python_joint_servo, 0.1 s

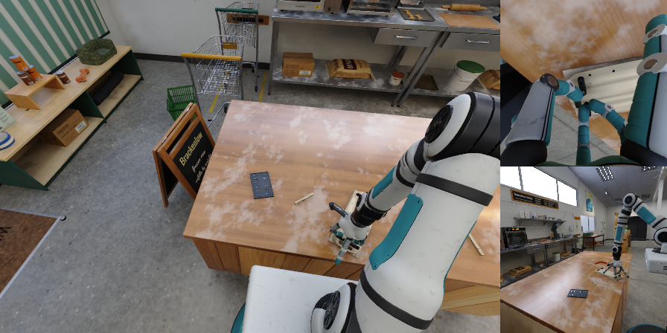R joints 21 36 133 -1 10 73, 392 -126 48, 1 -1 -100, -4 -100 1, 15, tips 0 -16 132, 111 -36 130, 9 13 132, -9 13 133, -110 -36 132. Torso joints 720. Base. Camera 17 197 900, 61 9 -78, 15 -99 0
arm.servo_j([0.359, 0.627, 2.327, -0.016, 0.182, 1.266])
arm.gripper.move(0.015)
arm.move_thumb(0.000, -0.016, 0.132)
arm.move_index(0.111, -0.036, 0.130)
arm.move_middle(0.009, 0.013, 0.132)
arm.move_ring(-0.009, 0.013, 0.133)
arm.move_little(-0.110, -0.036, 0.132)
torso.move(0.720)
base.move(0.000, 0.000, 0.000)

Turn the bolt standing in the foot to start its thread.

arm.servo_j([0.352, 0.621, 2.324, -0.001, 0.190, 0.823])
arm.gripper.move(0.017)
arm.move_thumb(0.000, -0.017, 0.133)
arm.move_index(0.112, -0.037, 0.129)
arm.move_middle(0.010, 0.013, 0.132)
arm.move_little(-0.114, -0.037, 0.129)
